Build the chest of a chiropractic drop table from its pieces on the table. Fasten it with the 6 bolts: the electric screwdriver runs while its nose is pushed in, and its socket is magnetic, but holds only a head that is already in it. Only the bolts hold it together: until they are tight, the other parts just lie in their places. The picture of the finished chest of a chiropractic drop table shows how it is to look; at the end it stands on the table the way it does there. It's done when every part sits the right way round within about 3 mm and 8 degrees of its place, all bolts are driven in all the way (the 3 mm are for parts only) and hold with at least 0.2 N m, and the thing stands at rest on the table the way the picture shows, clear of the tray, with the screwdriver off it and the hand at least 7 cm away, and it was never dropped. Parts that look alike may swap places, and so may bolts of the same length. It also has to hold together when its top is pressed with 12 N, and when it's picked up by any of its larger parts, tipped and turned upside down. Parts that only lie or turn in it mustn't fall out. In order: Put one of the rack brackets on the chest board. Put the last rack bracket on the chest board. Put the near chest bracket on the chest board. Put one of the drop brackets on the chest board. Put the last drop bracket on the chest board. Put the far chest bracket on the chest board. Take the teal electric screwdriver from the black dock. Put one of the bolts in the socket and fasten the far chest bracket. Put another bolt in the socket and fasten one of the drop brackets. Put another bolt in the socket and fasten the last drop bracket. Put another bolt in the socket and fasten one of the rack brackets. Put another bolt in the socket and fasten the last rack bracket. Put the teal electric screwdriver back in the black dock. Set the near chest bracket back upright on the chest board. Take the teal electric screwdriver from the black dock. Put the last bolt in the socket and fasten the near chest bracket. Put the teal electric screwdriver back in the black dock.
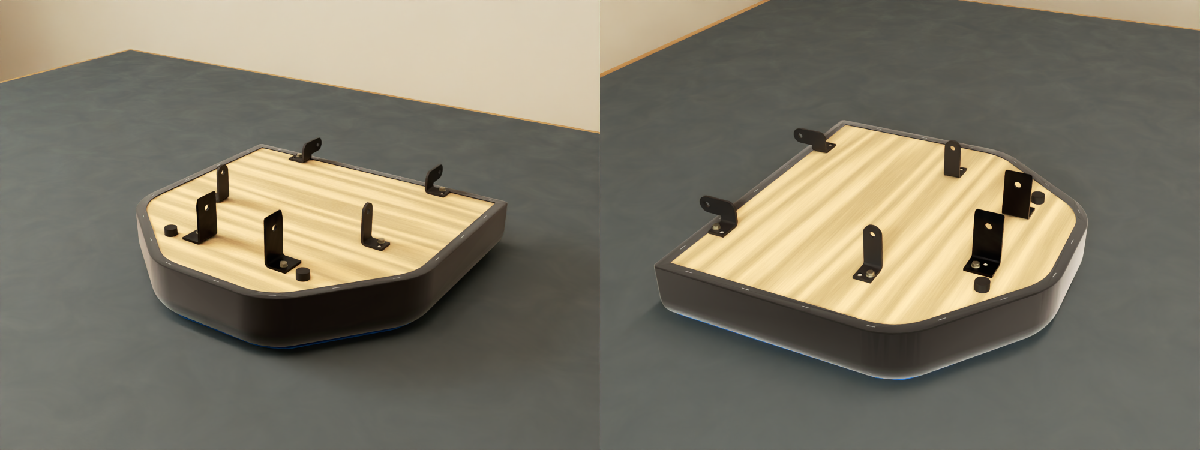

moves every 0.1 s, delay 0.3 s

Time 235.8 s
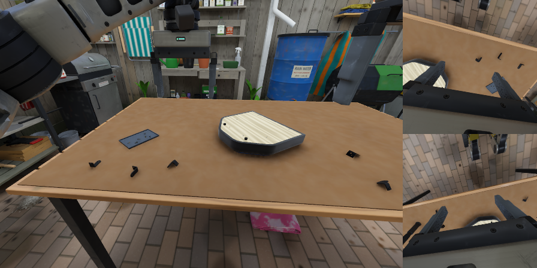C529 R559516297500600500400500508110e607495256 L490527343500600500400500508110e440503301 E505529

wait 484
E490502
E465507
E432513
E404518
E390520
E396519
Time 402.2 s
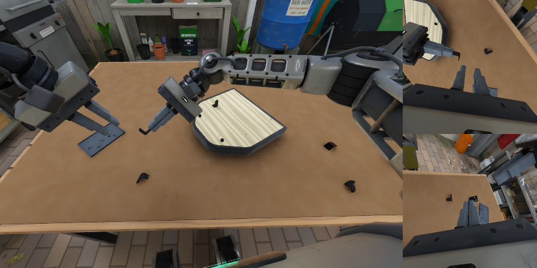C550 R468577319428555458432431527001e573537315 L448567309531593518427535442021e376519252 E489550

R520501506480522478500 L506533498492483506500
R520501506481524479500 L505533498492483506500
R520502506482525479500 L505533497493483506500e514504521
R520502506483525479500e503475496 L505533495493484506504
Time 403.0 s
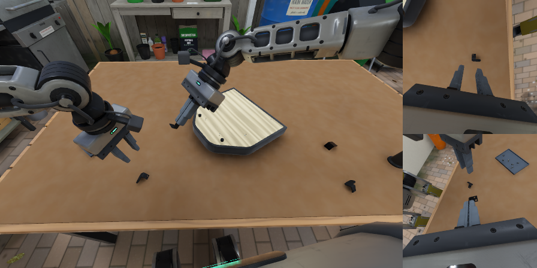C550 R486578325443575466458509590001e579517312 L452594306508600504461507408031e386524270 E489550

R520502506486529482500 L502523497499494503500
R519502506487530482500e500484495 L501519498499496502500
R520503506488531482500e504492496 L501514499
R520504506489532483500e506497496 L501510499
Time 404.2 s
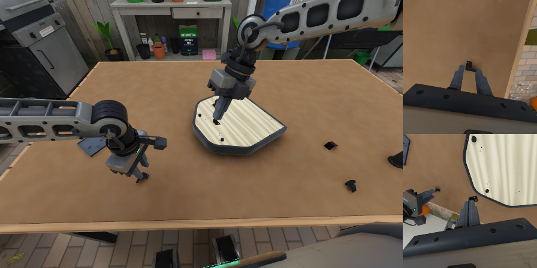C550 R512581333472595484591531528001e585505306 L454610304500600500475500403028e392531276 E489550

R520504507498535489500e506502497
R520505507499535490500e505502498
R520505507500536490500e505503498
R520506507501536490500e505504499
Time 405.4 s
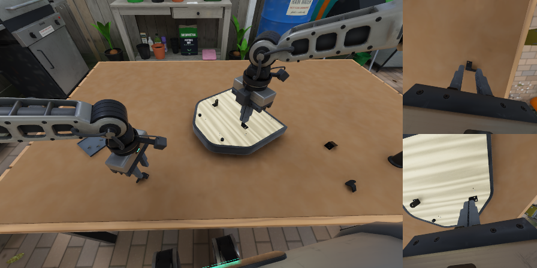C550 R534593340499600500553500415001e591512305 L454610304500600500475500403028e392531276 E489550

R500502500
hold
hold
hold
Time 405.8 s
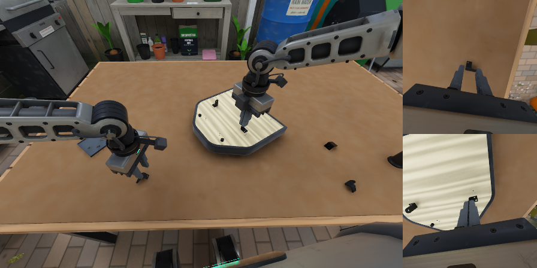C550 R534596340499600499553500415001e591514305 L454610304500600500475500403028e392531276 E489550

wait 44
R501502501
R503505502
R505508503500501500500
R506509503
R504508502
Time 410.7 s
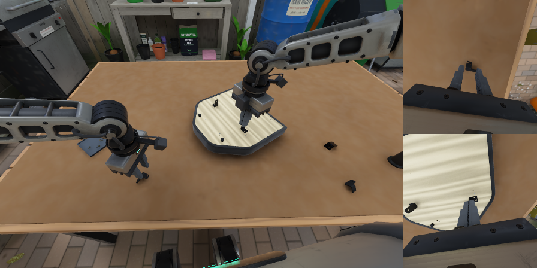C550 R534596340499600499554500416001e591514306 L454610304500600500475500403028e392531276 E489550

R501507501
R500506500
R500504500
R500503500
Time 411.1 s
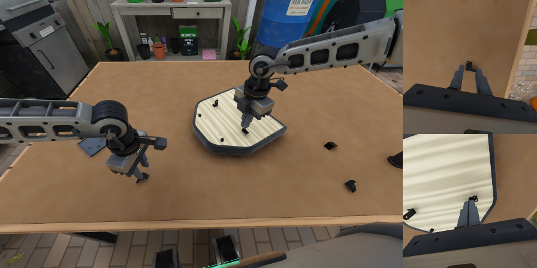C550 R536600342499600499553500415001e592516306 L454610304500600500475500403028e392531276 E489550

R500504500
hold
R500502500
hold
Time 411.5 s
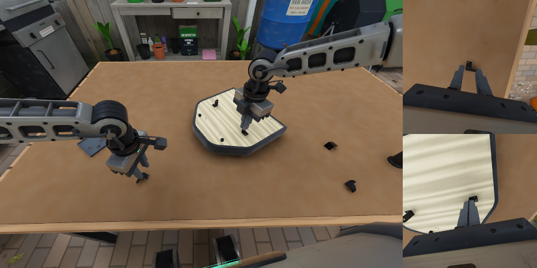C550 R536602342499600500553500415001e591517306 L454610304500600500475500403028e392531276 E489550

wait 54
R500502500500500500514
R500502500500500500511
hold
hold
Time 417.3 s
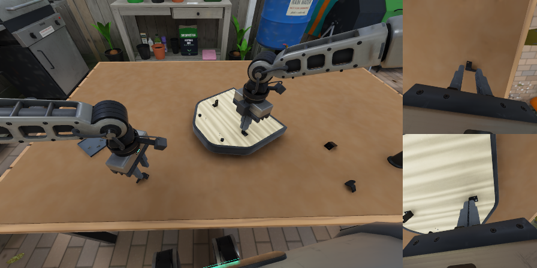C550 R536602342499600500553500415001e591517306 L454610305500600500475500403028e392531276 E489550

R500498500 L500502500
R500495500 L500506500500499500500
R500490500 L500510500
R500484500 L500515501
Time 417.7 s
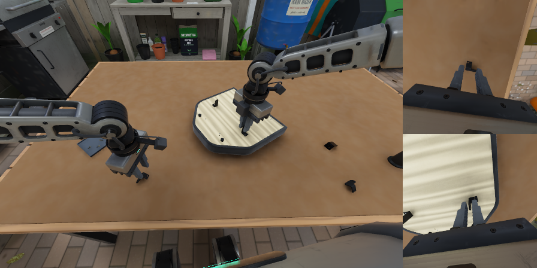C550 R536603342499600500553500415012e591517306 L454610305500600500475500403028e392531276 E489550

R500477499 L500518500
R500471500 L500517500
R500473500 L500514501
R499480500 L500509501
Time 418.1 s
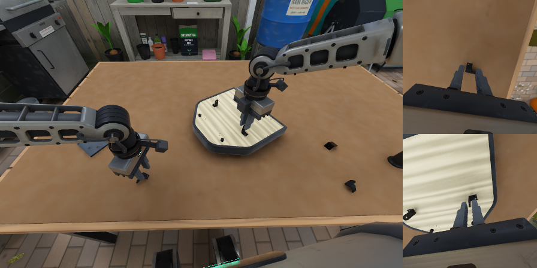C550 R536598342499600500553500415012e592515305 L454614305500600500476500403028e393534277 E489550

R500488500 L500505500
R500494500
hold
L500500500
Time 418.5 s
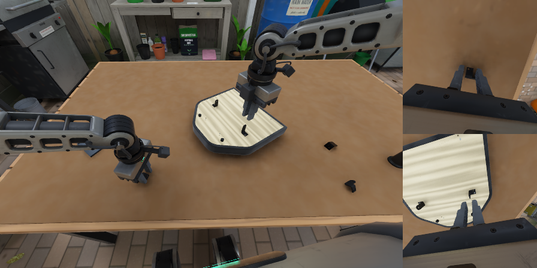C550 R536587341499600500553500415012e594511303 L454620305500600500476500403028e394537277 E489550

L500500500500500500473
hold
hold
hold
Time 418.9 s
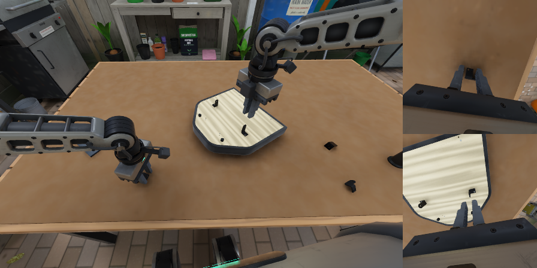C550 R536586341499600500553500415012e594511303 L454621305500600500476500403028e394537277 E489550

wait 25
R498499500500499501500 L500496500
R495498499501497502500 L500490501e499491500
R490495497501494504500 L499481506500496498500
R485493495502491506500 L498474514501491496500
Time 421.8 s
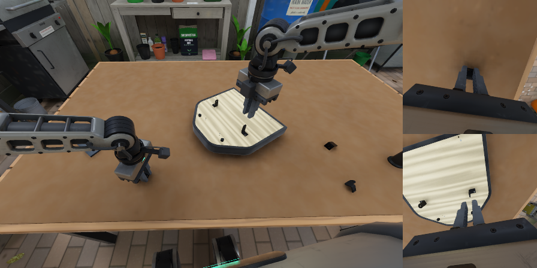C550 R536586341499600500553500415012e594511303 L454621305500600500476500403015e394537277 E489550

R479491493503488508500 L496471525501484492500
R473488492505485509500 L495471533500478489500
R469487490506482510500 L494473537499473486500
R467487488507480511500 L494476536498470485500
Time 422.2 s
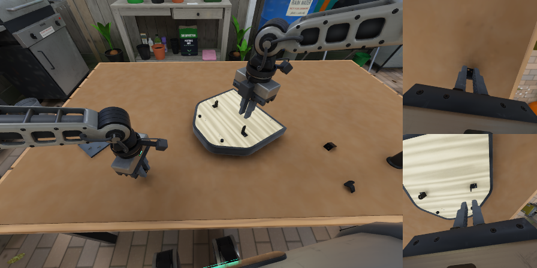C550 R531585340492600502561506421012e595511303 L454612309505600501485501401015e391533275 E489550

R466488487508480512500 L495479533496469484500
R465489486509480512500 L497480529495469483500
R466490486510480512500 L499481525493469482500
R466489485511480512500e498501500 L500483520491470481500
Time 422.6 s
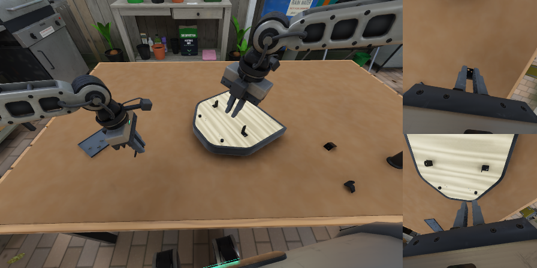C550 R517579335475597507578524443012e595512302 L451601325524597504527497404015e388533272 E489550

R467489484512481511500 L501485516489470481500e495504493
R467489483513481511500e496501503 L500486513487471481500
R467491483514482511500 L501486510486473480500e494504493
R467493484515483510500e492506505 L501488507484474479500
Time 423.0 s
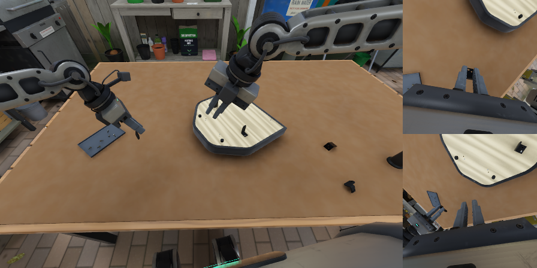C550 R502573329456589512585545473012e594510303 L451592335547588510564474428015e386534269 E489550

R467491484516483510500 L501486505482475479500
R468492482517484510500 L502489502481477479500
R469497483516486510500 L503491500479478479500
R469499484515487509500 L503491497478480478500
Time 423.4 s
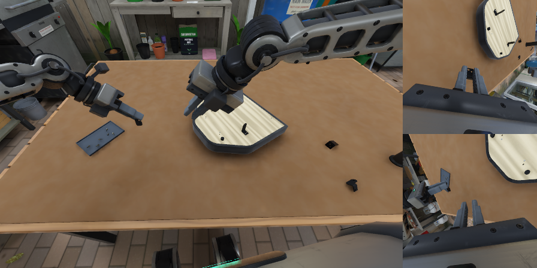C550 R487568322440578516580560508012e590511305 L451585339567573515573440467015e383535266 E489550

R471503486512490507500e481513512 L502492494477482478500
R474505489510493505500 L503493491476484478500
R479506494507495504500 L504494487475485478500
R483507499504497503500 L504496483474487477500
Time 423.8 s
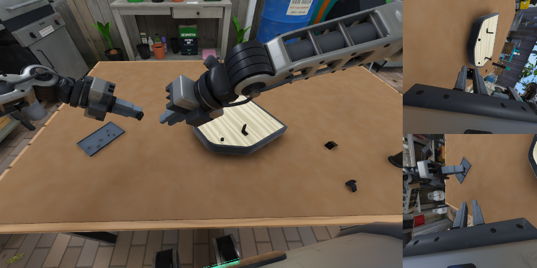C550 R474567314426565519566564538012e583516310 L452581338582553519552415513015e381540261 E489550

R488506501 L505499476473490477500
R493505501501500500500 L505501470473491477500
L506503467474493479500
L507504467477496481500
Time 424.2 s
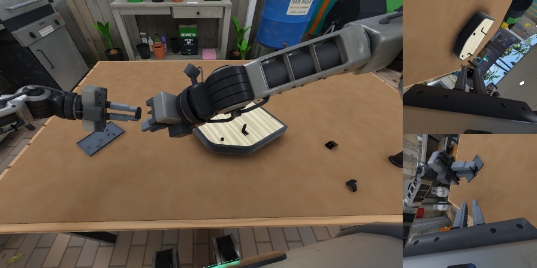C550 R465570312422559519560564548012e577522314 L454579332593531521515418554015e378545253 E489550

R500500500 L506504474483498485500
L503503483489499491500
L502501492494499496500
hold
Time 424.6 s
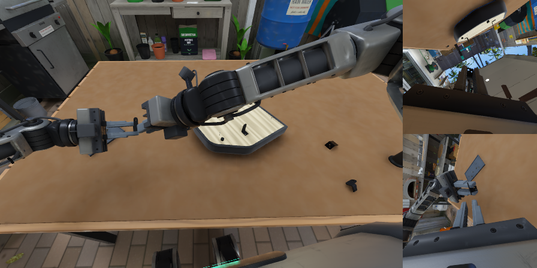C550 R464571312422559520560563549012e576523314 L456580318597510522487443581015e375549244 E489550

hold
hold
hold
hold
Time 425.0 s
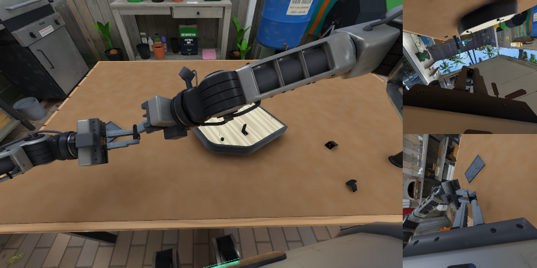C550 R464571312422559520560563549012e576523314 L457581315597506523483450585015e375550242 E489550

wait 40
R499501501
R497502501
R495504500500499500500
R491506501500499501500
R489508502e489506504
R489509502
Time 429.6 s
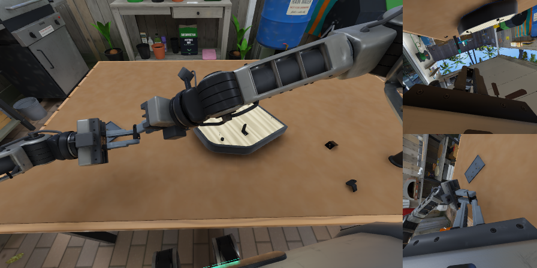C550 R463572313422559519560563549012e575524315 L457581315597506523483450585015e375550242 E489550

R490508501
R493507501
R496502502
hold
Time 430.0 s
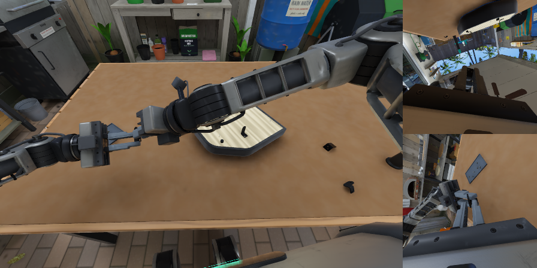C550 R458578313421559519559564549012e571528316 L457583315597506523483450585015e375551243 E489550

R500500500
R500500500500500500488
hold
hold
R500501500
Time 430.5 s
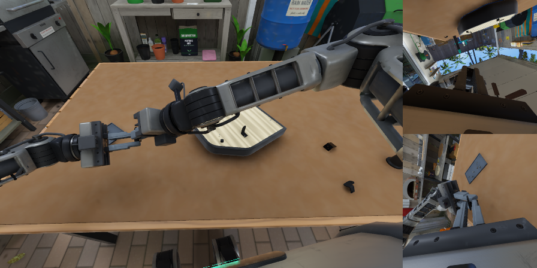C550 R457578314421559519559564549012e569530316 L457583315597506523483450585015e375551243 E489550

hold
hold
R500500500 L500500500500500499500
hold
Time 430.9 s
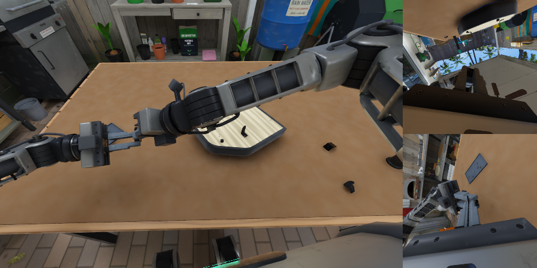C550 R457578314421559519559564549001e569530316 L457583315597506523483450585015e375551243 E489550

hold
hold
hold
hold
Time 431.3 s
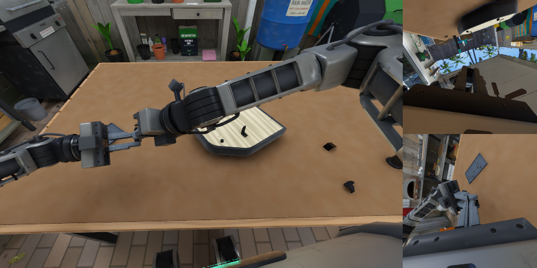C550 R457578314421559519559564549001e569530316 L457583315597505523483450585015e375551243 E489550

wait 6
L500500500500500500514
L500500500500500500508
hold
hold
L499500500
L497499499
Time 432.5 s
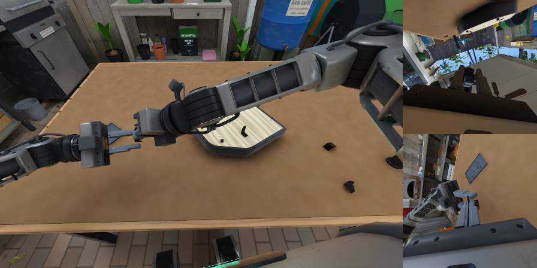C550 R457579314421559519559564549001e569530316 L457583315597505523483450585023e375551243 E489550

L495499499
L492499498
R502499501499500500500 L486499497
R505497502498501499500 L481499496
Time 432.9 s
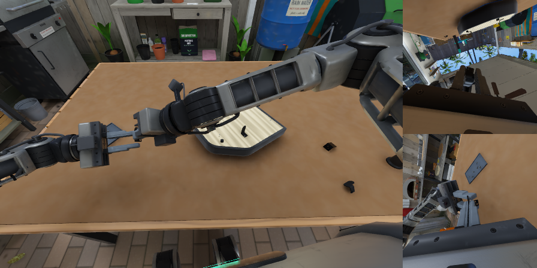C550 R457579314421559519559564549001e569530316 L456583315597505523483450585023e375551242 E489550

R512493505496503498500 L478499495
R520489509493505496500 L476499494
R529486512490507495500e521468491 L477499495
R536483516488510493500 L479499496
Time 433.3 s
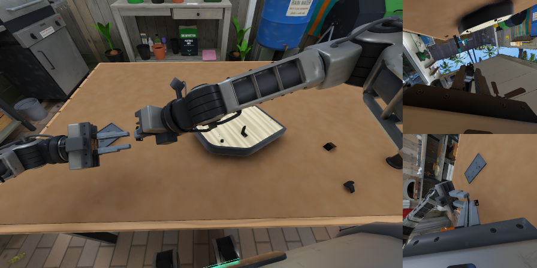C550 R459577315423560519561564546001e571527316 L448582313597505523483450585023e374549239 E489550

R540484519486511492500 L484499497
R543487520485512492500 L489499498
R545491521485513492500 L494499499
R547495521486514491500
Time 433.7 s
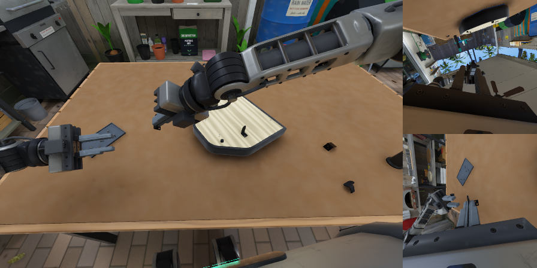C550 R474570321431571517572564525001e582514311 L439582311597505523483450585023e372547235 E489550

R549498521486514490500e523496484 L500500500
R550500522487515490500
R549503522488516490500
R548506521488517489500
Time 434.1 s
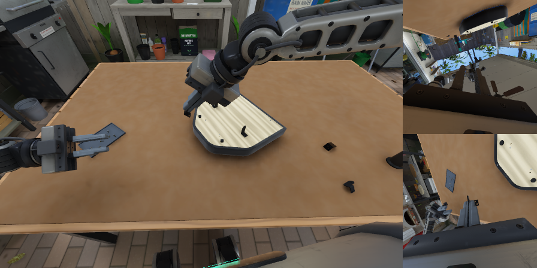C550 R495567330444582514582557496001e594511303 L438582311597505523483450585023e372547235 E489550

R548508521489517489500
R548509521490517489500e508498494
R548511521491517490500
R547512521492517490500
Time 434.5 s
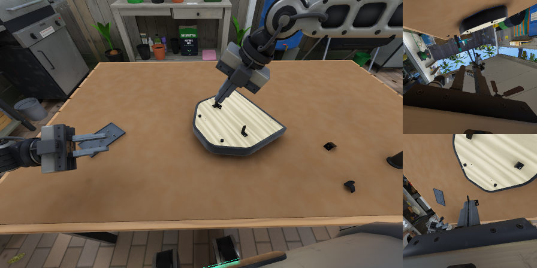C550 R513568338458590510585543469001e599511299 L438581311597505523483450585023e372546235 E489550

R548516521492517489500
R547517521493517489500
R545520520494517489500
R542523519495516489500e495502505
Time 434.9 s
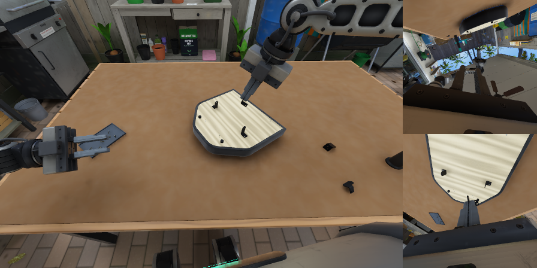C550 R536575349476597506577523441001e602513297 L438583311597505523483450585023e372547235 E489550

R538526518497515490500
R533528515498513492500
R526529512498510493500
R518527508499507495500
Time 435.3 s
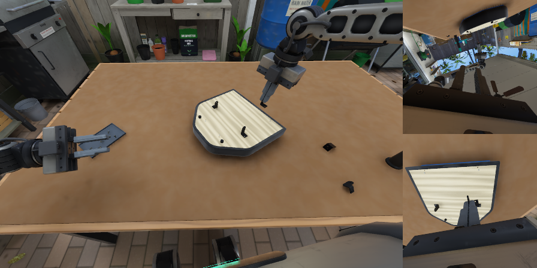C550 R555585357492600502562506422001e601515299 L438582311597505523483450585023e372547235 E489550

R510522504500504497500
R503515502
R500509501
R500506500500500500500e501507500
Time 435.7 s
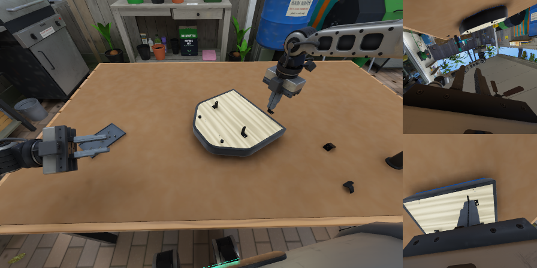C550 R563596360499600500554500416001e599518301 L438583311597505523483450585023e372547235 E489550

R500503500
R500501500
hold
hold
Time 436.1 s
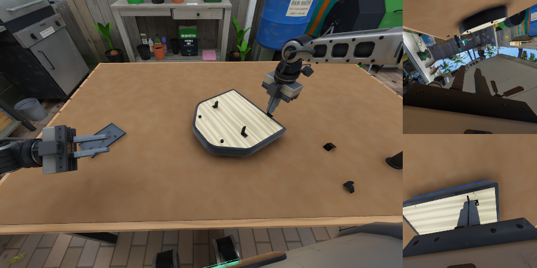C550 R564599361500600500553500415001e598521302 L438582311597505523483450585023e372547235 E489550

hold
hold
hold
hold
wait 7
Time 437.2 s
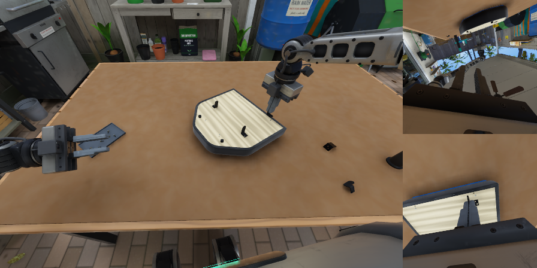C550 R564599361500600500553500415001e598521302 L438582311597505523483450585023e372547235 E489550

hold
hold
hold
hold
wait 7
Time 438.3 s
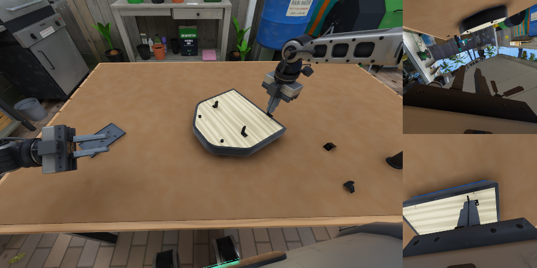C550 R564599361500600500553500415001e598521302 L438582311597505523483450585023e372547235 E489550

hold
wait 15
R501501500
R503503501500499501500
R504505503
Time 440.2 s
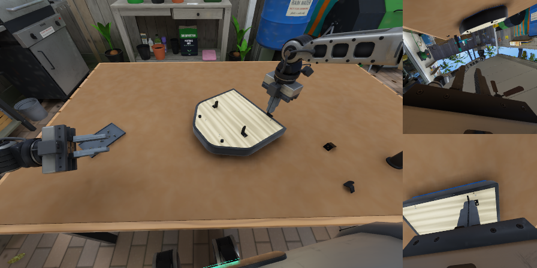C550 R564599361500600500553500415001e598521302 L438582311597505523483450585023e372547235 E489550

R505508503500499501500
R504510503501498501500
R503509502
R502507501
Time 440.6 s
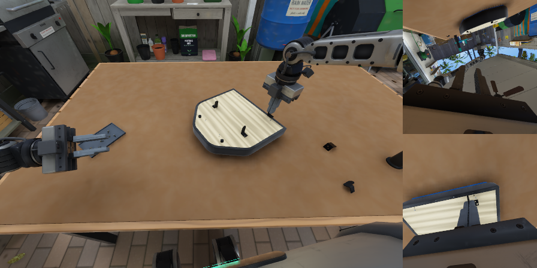C550 R565602362499600500554501416001e598522302 L438582311597505523483450585023e372547235 E489550

R501504501
R500503501
R499503500
R499503499
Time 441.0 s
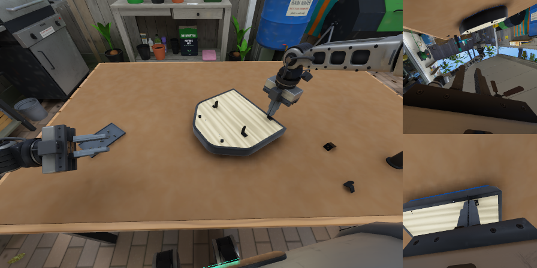C550 R566605362498600501555502417001e598524302 L438582311597505523483450585023e372547235 E489550

R500502499
hold
R501502500
hold
